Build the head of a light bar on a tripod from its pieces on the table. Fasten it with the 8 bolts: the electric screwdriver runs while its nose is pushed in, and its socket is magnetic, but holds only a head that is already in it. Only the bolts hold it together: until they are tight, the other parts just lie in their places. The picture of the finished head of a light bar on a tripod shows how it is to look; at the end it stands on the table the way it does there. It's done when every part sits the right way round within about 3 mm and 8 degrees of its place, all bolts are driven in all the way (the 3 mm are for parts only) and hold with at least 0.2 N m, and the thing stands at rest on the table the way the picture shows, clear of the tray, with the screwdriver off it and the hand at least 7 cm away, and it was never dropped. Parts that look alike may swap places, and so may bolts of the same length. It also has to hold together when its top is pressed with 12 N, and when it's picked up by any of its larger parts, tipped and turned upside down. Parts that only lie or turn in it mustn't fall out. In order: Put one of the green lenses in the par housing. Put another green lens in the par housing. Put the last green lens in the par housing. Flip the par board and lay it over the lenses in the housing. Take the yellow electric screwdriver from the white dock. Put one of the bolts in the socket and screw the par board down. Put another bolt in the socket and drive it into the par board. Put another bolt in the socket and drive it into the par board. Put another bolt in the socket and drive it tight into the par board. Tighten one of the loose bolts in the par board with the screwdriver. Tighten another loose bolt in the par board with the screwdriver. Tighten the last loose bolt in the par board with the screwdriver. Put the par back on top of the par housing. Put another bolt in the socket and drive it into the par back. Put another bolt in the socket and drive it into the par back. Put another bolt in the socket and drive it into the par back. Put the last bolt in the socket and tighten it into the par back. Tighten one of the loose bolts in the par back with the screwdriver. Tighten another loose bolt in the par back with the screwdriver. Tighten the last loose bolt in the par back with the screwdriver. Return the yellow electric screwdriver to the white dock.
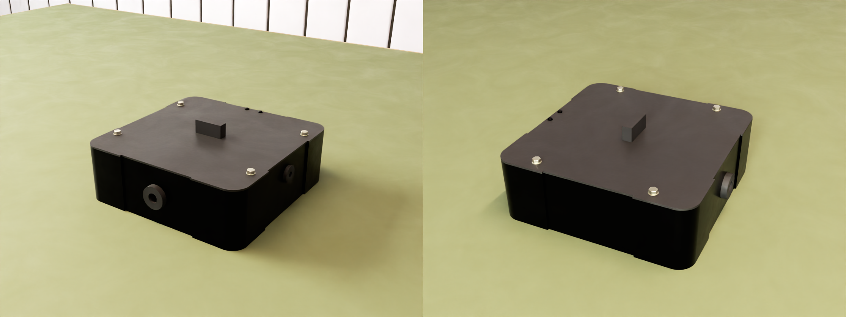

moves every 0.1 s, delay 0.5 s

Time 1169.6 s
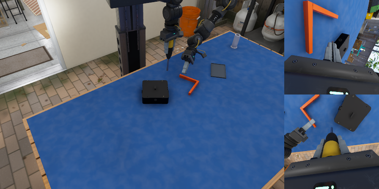C544 R533658503500600500422500437036e480563485 L556700506464557426451421463002e625626586

L479497496477513475500
L480497496477512475500
L481498496479511477500
L484498497482508480500e485512491
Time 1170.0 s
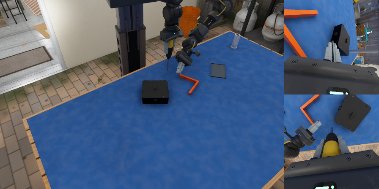C544 R533658503500600500422500437036e480563485 L547698504461544419423436503002e619632584

L487499498485506484500
L491499499490504489500
L495499499494502494500
L497499500497501497500
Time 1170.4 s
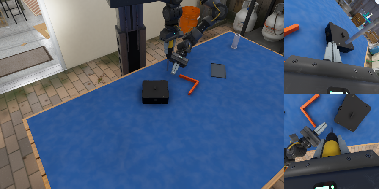C544 R532658503500600500422500437036e480563485 L539697502459531414410473533002e612639581

hold
hold
hold
hold
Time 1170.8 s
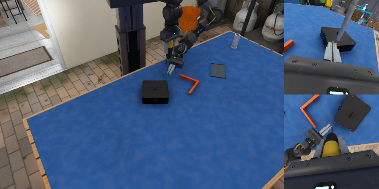C544 R532658503500600500422500437036e480563485 L534697501458523412410499543002e608642579

hold
hold
hold
hold
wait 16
